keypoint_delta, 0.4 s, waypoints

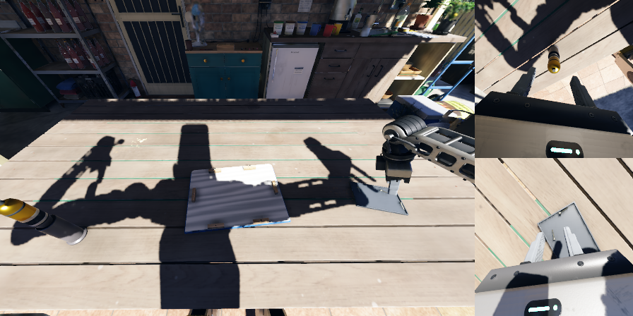R 500 436 283, 37 90 -22, -50 0 -87, 38. L -457 242 145, 0 100 0, 71 0 -70, 68. Base. Head 1 47. Camera 483, 0 73 68, 100 0 0

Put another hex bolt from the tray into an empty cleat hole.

R507504500503499499502499499 L500500500 B500500500 E500499
